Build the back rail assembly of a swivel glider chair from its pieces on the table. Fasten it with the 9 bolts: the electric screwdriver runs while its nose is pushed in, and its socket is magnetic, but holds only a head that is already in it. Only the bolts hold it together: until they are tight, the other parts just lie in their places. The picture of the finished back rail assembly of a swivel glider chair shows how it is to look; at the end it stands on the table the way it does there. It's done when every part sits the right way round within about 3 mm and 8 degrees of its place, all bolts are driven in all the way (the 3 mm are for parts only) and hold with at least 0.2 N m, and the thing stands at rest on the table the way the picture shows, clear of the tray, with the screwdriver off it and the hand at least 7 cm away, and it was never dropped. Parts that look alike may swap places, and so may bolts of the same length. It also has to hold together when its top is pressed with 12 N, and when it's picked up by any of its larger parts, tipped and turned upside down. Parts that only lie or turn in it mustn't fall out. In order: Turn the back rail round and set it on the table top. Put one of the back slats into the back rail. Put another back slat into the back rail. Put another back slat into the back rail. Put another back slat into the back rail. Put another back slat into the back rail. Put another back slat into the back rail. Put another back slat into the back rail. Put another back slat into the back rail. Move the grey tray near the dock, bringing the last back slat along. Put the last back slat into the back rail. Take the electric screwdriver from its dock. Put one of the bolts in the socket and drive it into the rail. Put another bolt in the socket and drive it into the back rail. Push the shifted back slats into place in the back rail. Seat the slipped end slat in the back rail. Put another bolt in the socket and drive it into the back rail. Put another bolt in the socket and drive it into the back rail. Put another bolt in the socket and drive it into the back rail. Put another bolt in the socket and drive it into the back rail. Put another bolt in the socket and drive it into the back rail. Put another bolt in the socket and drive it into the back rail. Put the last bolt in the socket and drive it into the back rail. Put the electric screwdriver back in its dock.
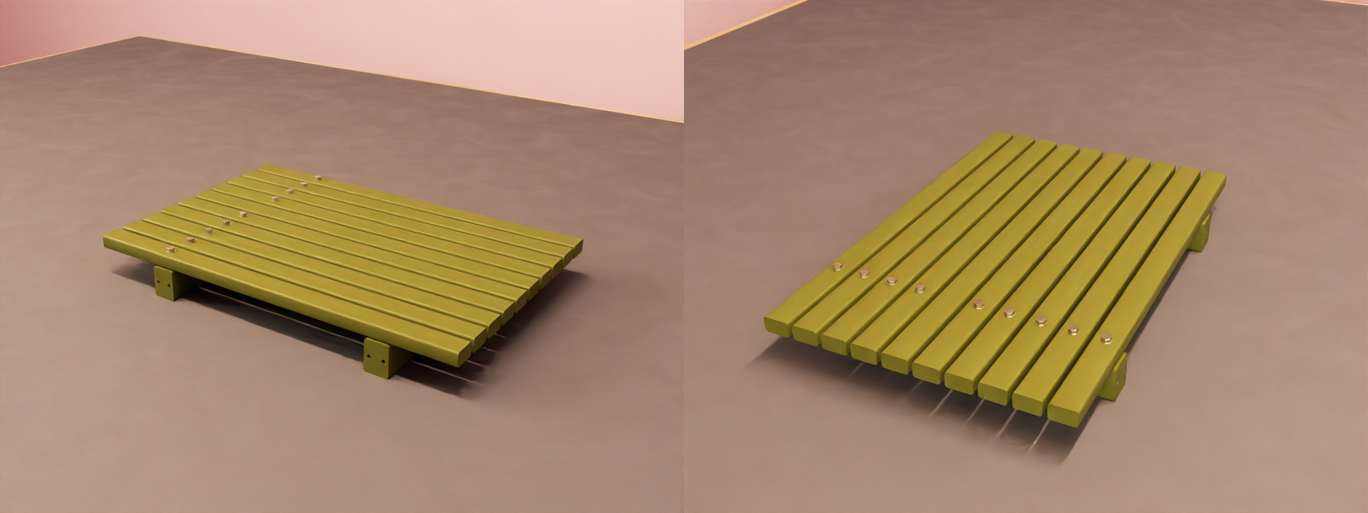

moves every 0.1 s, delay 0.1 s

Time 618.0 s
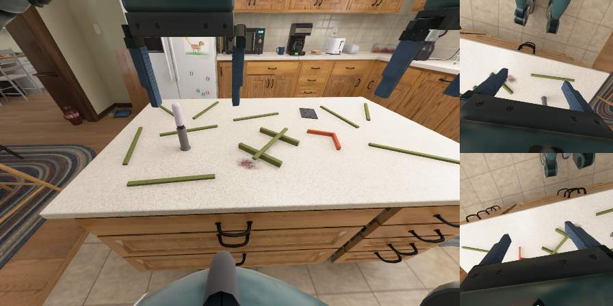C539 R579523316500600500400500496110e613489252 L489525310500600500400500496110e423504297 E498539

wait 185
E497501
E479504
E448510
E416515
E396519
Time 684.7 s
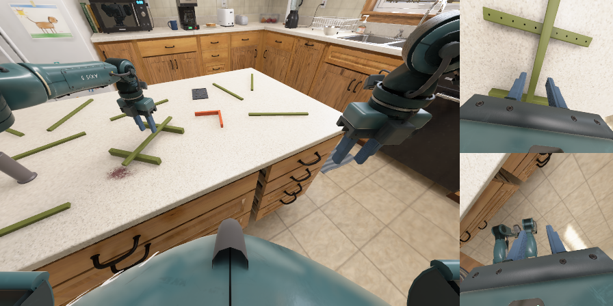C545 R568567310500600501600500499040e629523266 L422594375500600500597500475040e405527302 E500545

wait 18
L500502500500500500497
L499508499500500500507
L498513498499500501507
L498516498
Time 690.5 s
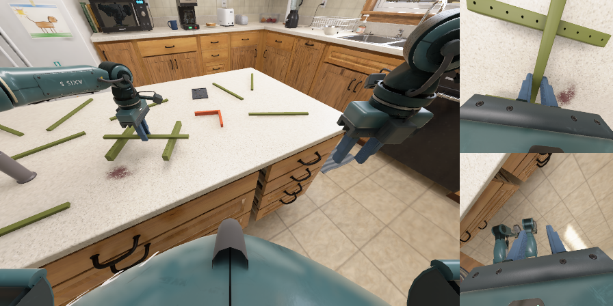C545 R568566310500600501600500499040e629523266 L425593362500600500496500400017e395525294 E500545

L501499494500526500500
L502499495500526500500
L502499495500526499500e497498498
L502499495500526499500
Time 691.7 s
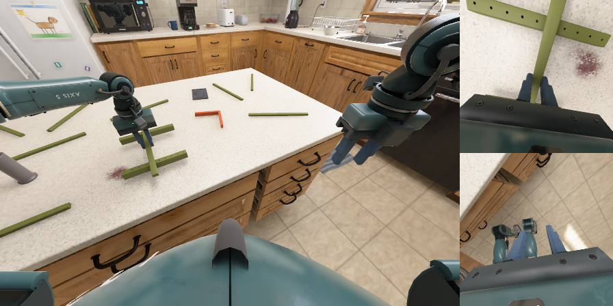C545 R568567310500600501600500499040e629523266 L427600356501600501412501453017e391530292 E500545

L501509500
L500504500500500500500
L500501500
hold
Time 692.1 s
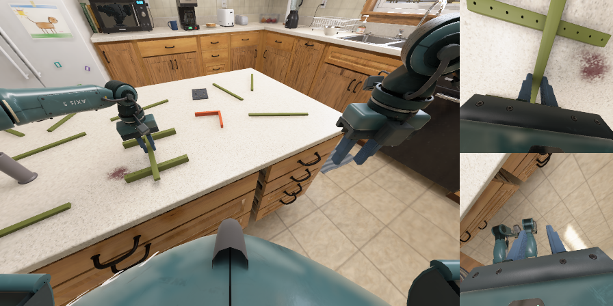C545 R568567310500600501600500499040e629523266 L427603356500600500412500453017e391531292 E500545

hold
hold
L500501500500500500515
hold
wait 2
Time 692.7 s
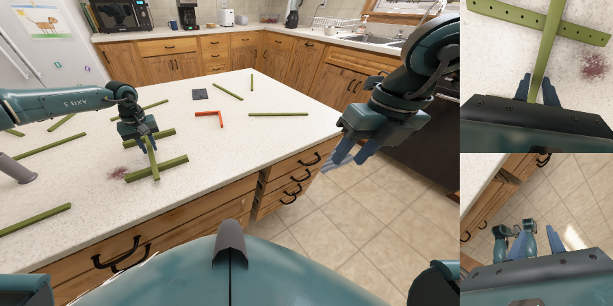C545 R568567310500600501600500499040e629523266 L427603356500600500412500453032e391531292 E500545

L500497499500500500504
L500487500
L500476500500500500504
L500473500e500487497
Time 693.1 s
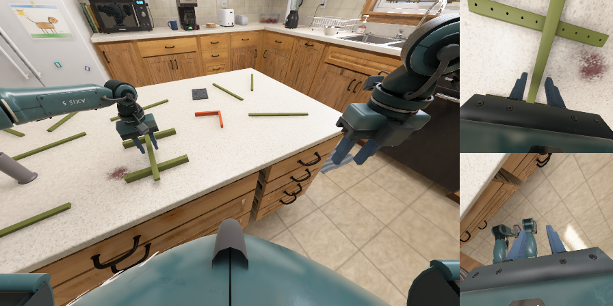C545 R568567310500600501600500499040e629523266 L427601356500600500412500453036e391531292 E500545

L500477499500501500500
L500487500
L500495500
hold
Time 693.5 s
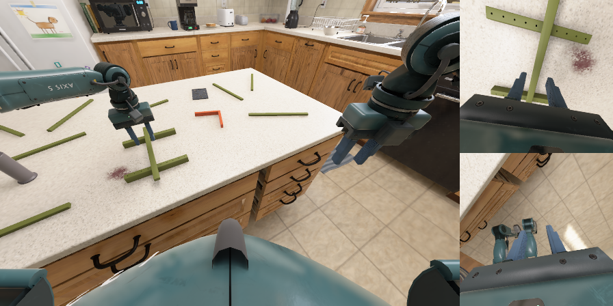C545 R568567310500600501600500499040e628523266 L427592356500600501411500454040e391526291 E500545

hold
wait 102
L500500499500499500500
L502497492500493500500
L504492483500485500500
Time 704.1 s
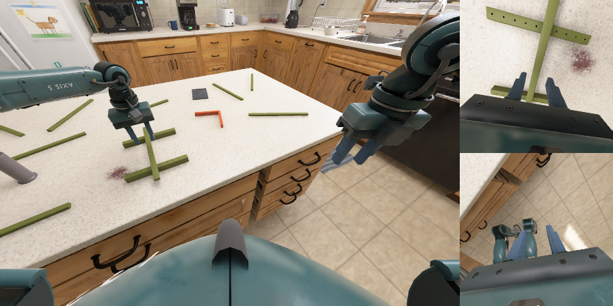C545 R568567310500600501600500499040e629523266 L427591355500600500413500450040e390526290 E500545

L505487473500478500500
L507485466500473500500
L508484464500470500500
L509484464500469500500e488491480
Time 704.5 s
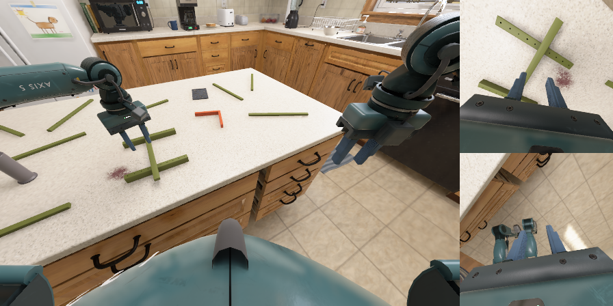C545 R568567310500600501600500499040e629523266 L430586343500600501433500426040e386524284 E500545

L509484465500469500500
L508485464499470499500
L508484464499470499500
L508484465499470500500
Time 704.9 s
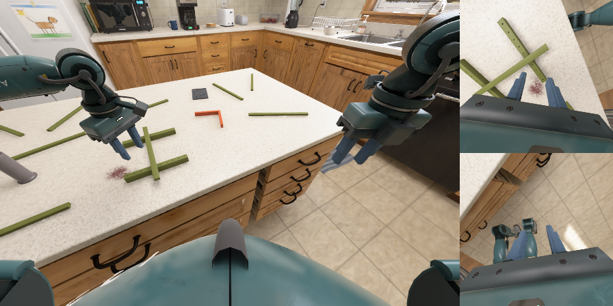C545 R568567310500600501600500499040e629523266 L433579328500600501473501404040e380521276 E500545

L507486471499474500500
L505489478500480500500e496494490
L503494488500488500500
L502498495
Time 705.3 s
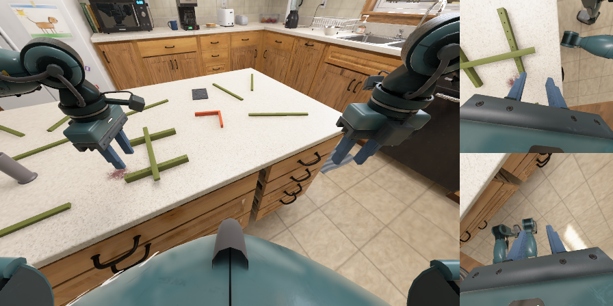C545 R568568310500600501600500499040e629524266 L436574317500600501507501400040e377520270 E500545

L500500499499499500500
hold
L500500501
B500500501
B500499508
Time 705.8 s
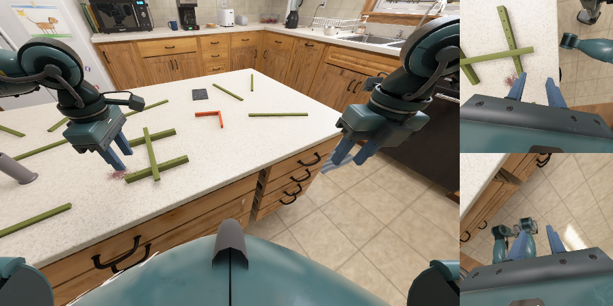C545 R568568310500600501600500499040e629524266 L436574317500600500509500400040e377520269 E500545

B501496521
B502493537
B503490550
B503489561
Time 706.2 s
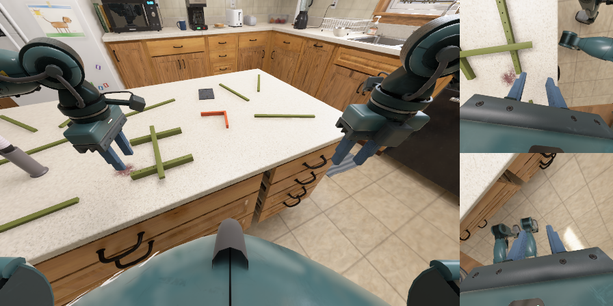C545 R568568310500600501600500499040e629524266 L436574317500600500509500400040e377520269 E500545

B503488567
B503487572
B504486572
B504487569
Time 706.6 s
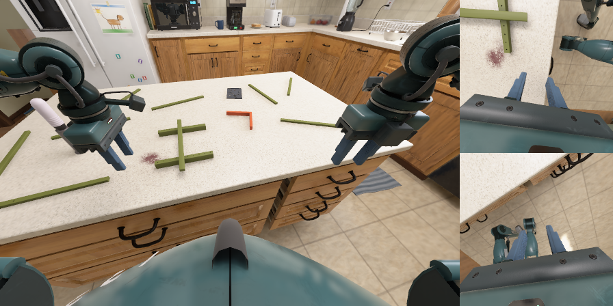C545 R568568310500600501600500499040e629524266 L436574317500600500509500400040e377520269 E500545

B503489561
B502491551
B502493539
B501496524
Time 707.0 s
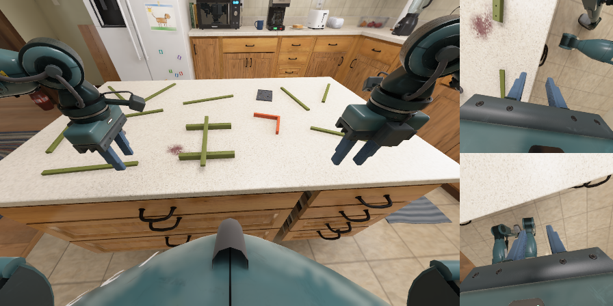C545 R568568310500600500600500499040e629524266 L436574317500600500509500400040e377520269 E500545

hold
hold
hold
hold
